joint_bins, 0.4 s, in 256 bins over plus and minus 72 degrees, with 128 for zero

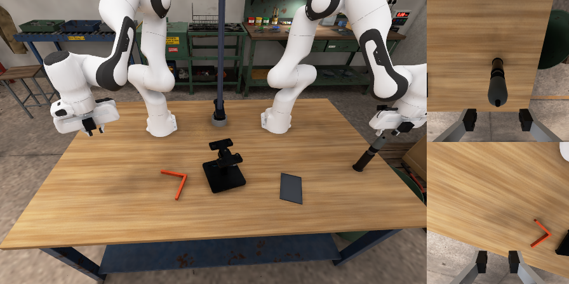R joints -26 -27 1 154 0 53 -50, 399 -521 279, 0 -1 -100, -42 91 -1, 28. L joints -9 -6 -34 139 -4 45 -39, 411 682 242, 1 0 -100, 0 100 0, 56. Camera 991 -105 770, -72 5 -69, 6 100 1

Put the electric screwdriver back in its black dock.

128 128 128 128 128 128 128 89 127 123 129 124 125 136 130 178
